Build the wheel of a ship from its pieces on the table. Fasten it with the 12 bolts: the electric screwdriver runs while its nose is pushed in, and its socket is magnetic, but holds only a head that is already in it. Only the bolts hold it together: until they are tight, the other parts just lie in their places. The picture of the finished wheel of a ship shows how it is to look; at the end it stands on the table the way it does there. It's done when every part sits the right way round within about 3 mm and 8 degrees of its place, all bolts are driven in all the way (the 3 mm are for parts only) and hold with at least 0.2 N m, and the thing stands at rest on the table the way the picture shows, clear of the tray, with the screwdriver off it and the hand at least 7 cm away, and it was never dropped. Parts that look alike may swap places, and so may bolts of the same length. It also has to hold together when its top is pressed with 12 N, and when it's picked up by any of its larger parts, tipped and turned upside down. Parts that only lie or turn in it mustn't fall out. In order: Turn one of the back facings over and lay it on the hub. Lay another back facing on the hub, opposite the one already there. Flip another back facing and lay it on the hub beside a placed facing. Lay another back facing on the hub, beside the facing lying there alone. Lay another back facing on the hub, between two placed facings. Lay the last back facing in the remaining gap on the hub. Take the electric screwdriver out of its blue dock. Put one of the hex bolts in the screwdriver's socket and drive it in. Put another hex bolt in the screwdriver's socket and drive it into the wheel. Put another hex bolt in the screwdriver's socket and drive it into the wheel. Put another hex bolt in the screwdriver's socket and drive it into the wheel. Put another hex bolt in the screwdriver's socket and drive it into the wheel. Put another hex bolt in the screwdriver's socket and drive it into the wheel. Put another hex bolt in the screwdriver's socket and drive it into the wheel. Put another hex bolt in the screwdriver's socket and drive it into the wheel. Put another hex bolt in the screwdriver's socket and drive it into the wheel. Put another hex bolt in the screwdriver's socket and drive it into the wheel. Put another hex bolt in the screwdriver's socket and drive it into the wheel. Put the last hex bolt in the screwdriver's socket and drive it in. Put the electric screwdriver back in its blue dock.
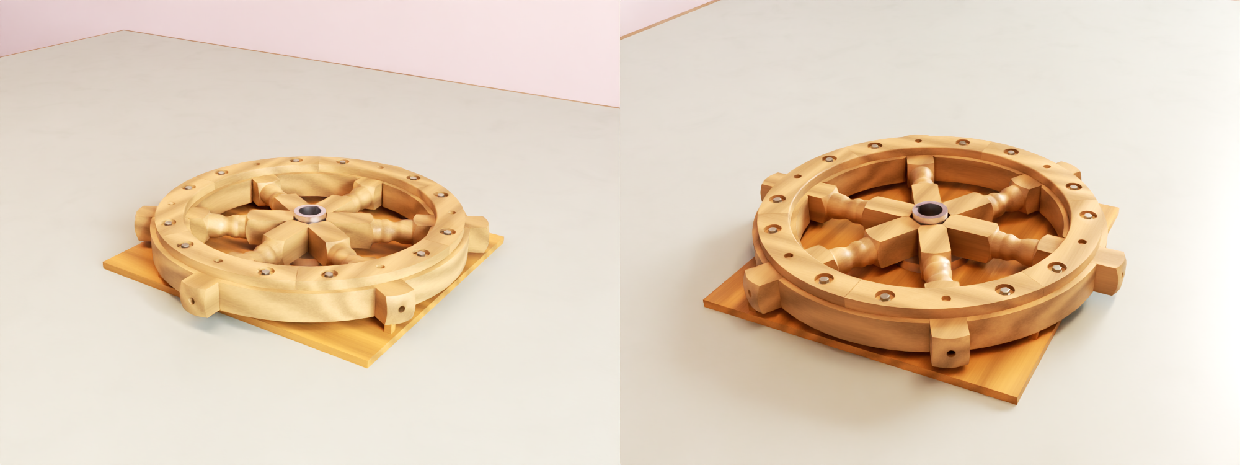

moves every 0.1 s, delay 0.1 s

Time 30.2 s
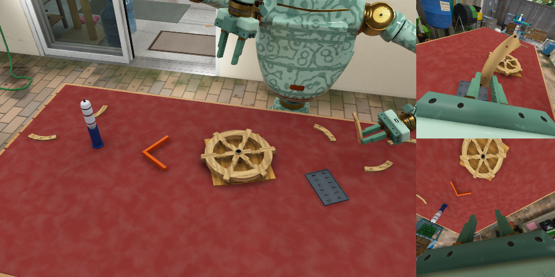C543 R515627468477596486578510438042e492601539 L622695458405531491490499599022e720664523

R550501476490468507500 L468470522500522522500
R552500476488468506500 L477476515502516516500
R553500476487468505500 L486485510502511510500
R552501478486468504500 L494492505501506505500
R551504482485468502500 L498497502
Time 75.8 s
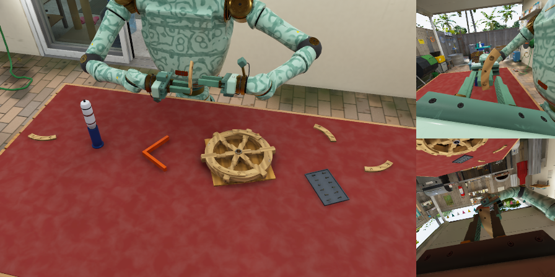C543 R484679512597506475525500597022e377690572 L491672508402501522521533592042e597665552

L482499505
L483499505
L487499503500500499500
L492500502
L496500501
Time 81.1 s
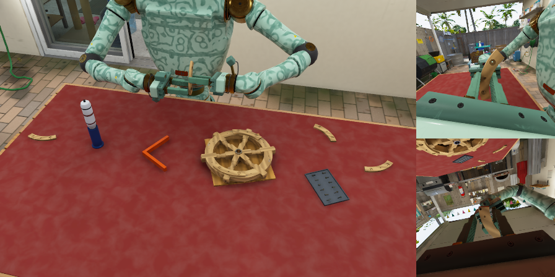C543 R482678512597506475525500597042e376690573 L482672510402501522521533592022e593668549

R485499504 L508509496499504493500
R489499503 L509516493499507488500
R494500502 L509525489498511482500
L509533486495514477500
L508538485493516474500
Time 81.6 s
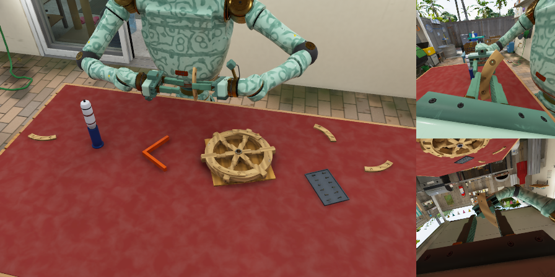C543 R475678513597506475525501597042e371690577 L486679507407517531535530589022e591666544

L508540485491517472500
L508540485488517472500
L509539484485517474500
L509539483483517475500
L509538481481517476500
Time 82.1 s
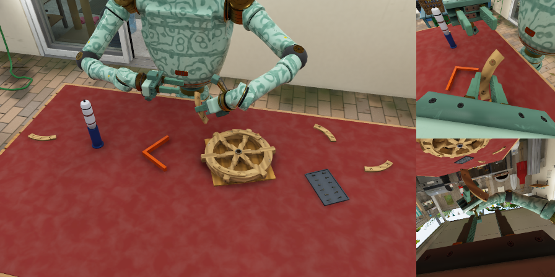C543 R475678513597506475525500597042e371690577 L491703499442566548574518565022e573659526

L509538480479517478500
L509537478478517480500
L509537476477517481500
L508535476476517483500
L507531478477516487500
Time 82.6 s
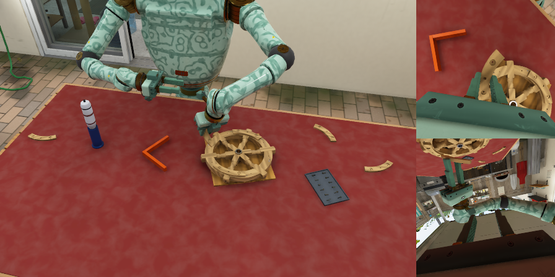C543 R475678513597506475525500597042e371690577 L495721488481593531592506538022e563656520

L505525483480514491500
L502518488485510494500
L501512493490506497500
L500505497495503499500
L500501500
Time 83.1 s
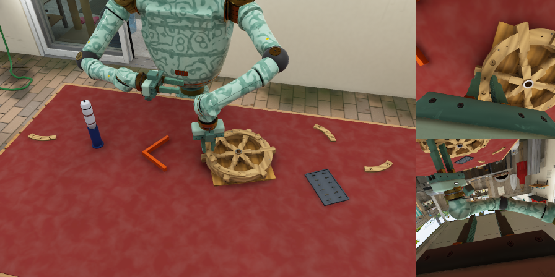C543 R475678513597506475525500597042e371690577 L497733480501600502599499517022e559656518

hold
hold
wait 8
L500502500
L500505500499500500500
L500507500
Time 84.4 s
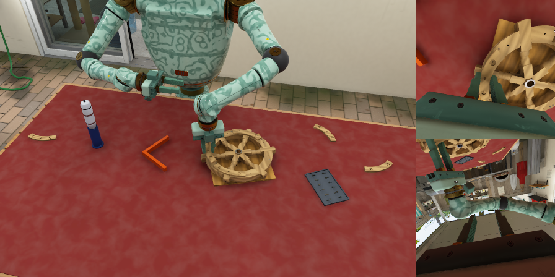C543 R475678513597506475525500597042e371690577 L497733480501600501599499516022e559657518

L500507501
L500506501
L500504501
L501502501
L502501501
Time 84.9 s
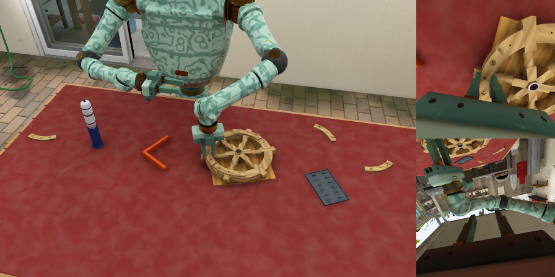C543 R475678513597506475525500597042e371690577 L497737480501600500599499516022e558659519

L502501500
L502501500
L502502501
L501503501
L501503501
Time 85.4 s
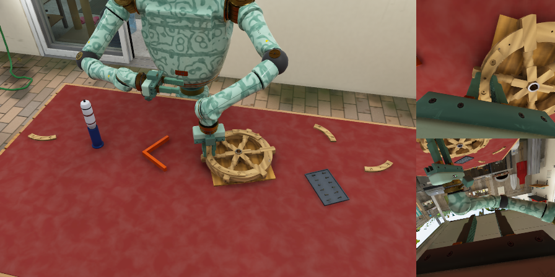C543 R475678514597506475525501597042e371690577 L498737480501600499599499516022e559659519

L501504501
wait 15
L501503501501499500500
hold
L501503501500498500500
hold
L501502500
